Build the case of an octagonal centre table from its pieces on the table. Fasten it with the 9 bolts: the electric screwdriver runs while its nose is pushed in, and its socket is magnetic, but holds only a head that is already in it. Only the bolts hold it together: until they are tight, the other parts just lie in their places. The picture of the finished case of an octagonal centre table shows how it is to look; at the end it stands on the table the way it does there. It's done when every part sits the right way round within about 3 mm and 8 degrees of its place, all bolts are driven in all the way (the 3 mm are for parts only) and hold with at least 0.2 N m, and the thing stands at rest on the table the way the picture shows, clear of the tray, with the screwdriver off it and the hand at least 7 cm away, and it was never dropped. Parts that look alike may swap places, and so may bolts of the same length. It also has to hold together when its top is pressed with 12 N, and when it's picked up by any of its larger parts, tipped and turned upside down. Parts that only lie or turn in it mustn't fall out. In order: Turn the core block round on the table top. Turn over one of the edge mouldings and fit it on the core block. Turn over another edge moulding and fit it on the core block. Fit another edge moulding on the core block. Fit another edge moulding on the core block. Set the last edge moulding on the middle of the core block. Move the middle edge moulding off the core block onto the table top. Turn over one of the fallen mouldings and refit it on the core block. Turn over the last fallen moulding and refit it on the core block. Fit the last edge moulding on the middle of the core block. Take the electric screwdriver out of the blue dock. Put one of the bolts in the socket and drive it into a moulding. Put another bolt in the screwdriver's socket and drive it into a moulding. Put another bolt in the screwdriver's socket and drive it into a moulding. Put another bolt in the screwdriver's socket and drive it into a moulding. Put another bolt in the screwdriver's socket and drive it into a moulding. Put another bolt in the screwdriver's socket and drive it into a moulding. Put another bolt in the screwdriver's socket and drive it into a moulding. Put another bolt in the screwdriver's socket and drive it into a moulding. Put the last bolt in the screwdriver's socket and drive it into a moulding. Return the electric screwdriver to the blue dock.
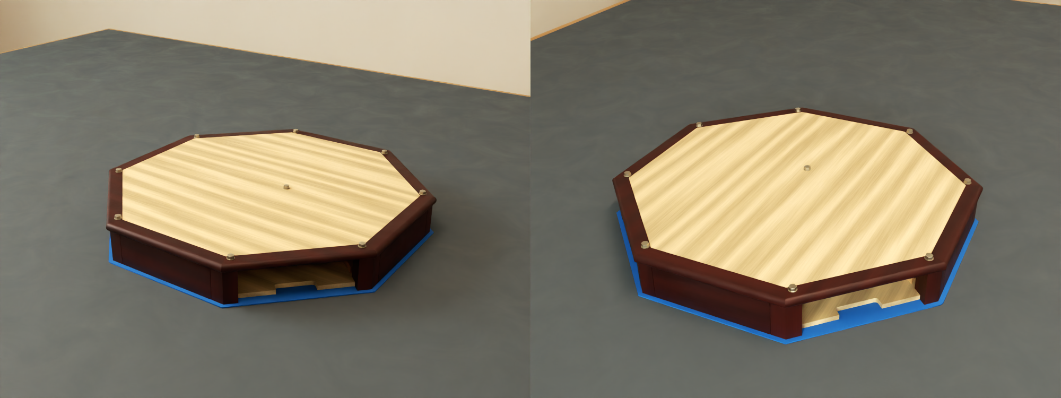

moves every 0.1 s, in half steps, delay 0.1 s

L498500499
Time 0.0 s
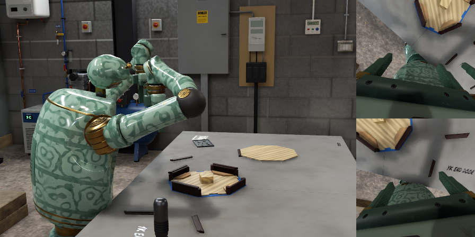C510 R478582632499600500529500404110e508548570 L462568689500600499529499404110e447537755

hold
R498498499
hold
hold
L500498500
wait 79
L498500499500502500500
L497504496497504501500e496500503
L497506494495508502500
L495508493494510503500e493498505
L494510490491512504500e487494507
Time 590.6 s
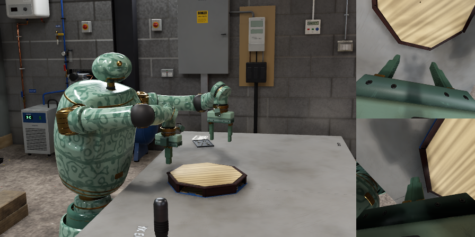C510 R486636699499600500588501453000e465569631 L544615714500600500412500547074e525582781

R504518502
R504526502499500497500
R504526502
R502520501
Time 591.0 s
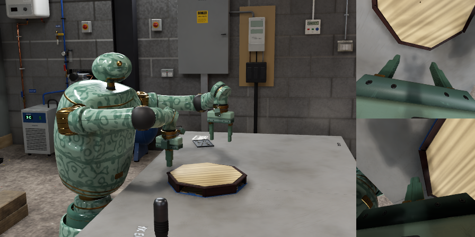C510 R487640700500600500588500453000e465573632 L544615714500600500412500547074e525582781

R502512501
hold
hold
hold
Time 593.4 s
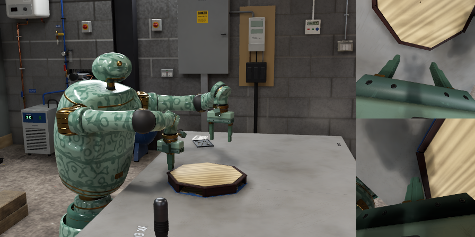C510 R489643699500600500588500453000e465574632 L544615714500600500412500547074e525582781

R503500499
R503500499
R503500499
R503500499
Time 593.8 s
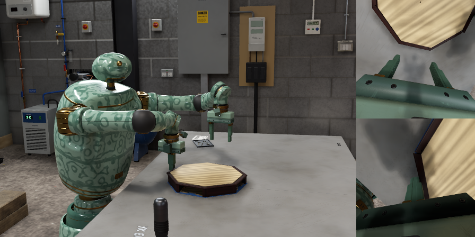C510 R490643699500600500588500453000e465574632 L544615714500600500412500547074e525582781

R504500497
R504500497
hold
R502498496
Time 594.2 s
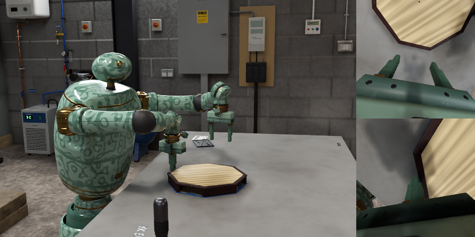C510 R490643698500600500588500453000e465575632 L544615714500600500412500547074e525582781

hold
R500500500
hold
hold
hold
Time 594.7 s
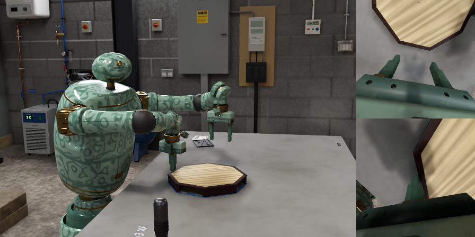C510 R490643698500600500588500453000e465575632 L544615714500600500412500547074e525582781

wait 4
R497498501
hold
R494496503
R491494504
R491480504
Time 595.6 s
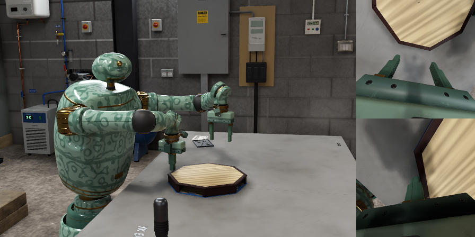C510 R489642699500600500588500453000e465574632 L544615714500600500412500547074e525582781

R493460505500500500540
R493442505500500500540
R494430503500500500540
R495422502500500500520
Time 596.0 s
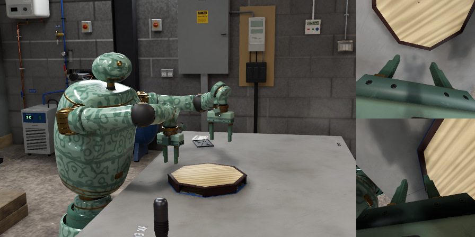C510 R488631700500600500588500453055e464565632 L544615714500600500412500547074e525582781

R495422502
R496436503
R497454501
R498476499
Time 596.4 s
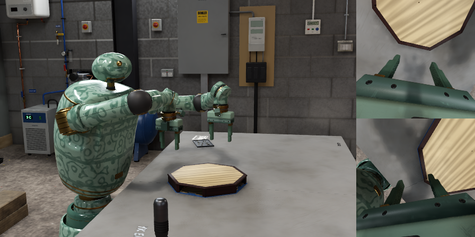C510 R487616700500600500588499453061e462555632 L544615715500600500412500547074e525582781

R498490499
hold
hold
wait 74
B501496500
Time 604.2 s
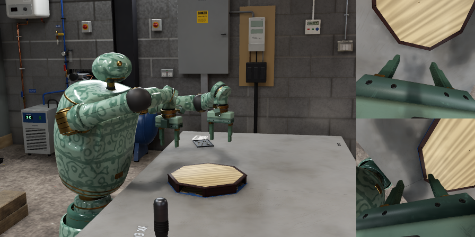C510 R487616700500600500588500453061e462554632 L544615714500600500412500547074e525582781

B503487500
B506477500
B509467500
B512458501
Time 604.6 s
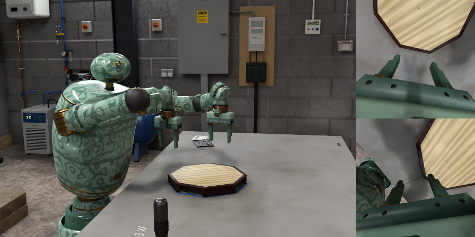C510 R485616692500600500588500453061e459554623 L542615707500600499412500547074e523582771

B514450501
B515444501
B517439501
B518437500
